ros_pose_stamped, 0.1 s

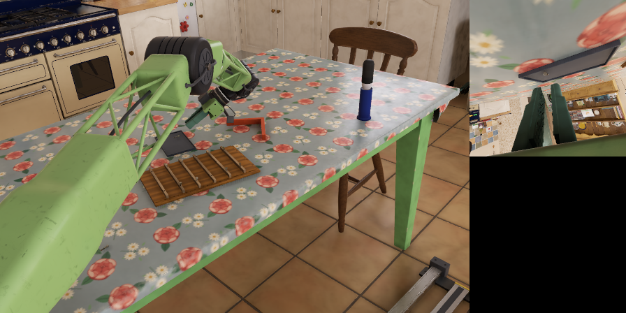R 1082 -57 39, -22 79 -57, -96 -27 0, 12. Base. Camera -150 -360 633, 86 10 -50, 8 -99 -7
pose: {position: {x: 1.0824, y: -0.0566, z: 0.0391}, orientation: {x: -0.706, y: 0.537, z: 0.367, w: 0.281}}
gripper: {position: 0.0120}
base: {forward: 0.0000, left: 0.0000, turn_left: 0.000}

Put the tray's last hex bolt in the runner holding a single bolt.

pose: {position: {x: 1.0821, y: -0.0546, z: 0.0376}, orientation: {x: -0.706, y: 0.537, z: 0.367, w: 0.280}}
